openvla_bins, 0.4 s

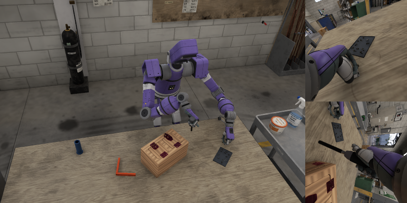R 246 189 1537, -28 96 -4, 95 27 -14, 0, tips 64 96 79, 21 32 77, 6 27 61, -11 25 62. L 546 322 1791, -28 79 55, -23 -61 76, 0, tips 18 -40 105, 19 -54 107, 7 -44 63, -10 -43 56. Base. Camera 1386, 3 -76 -64

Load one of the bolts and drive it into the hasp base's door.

151 150 166 160 174 143 0 128 128 128 128 128 128 128 128 128 128 128 128 130 128 139 128 132 132 0 128 128 128 128 128 128 128 128 128 128 128 128 128 128 128
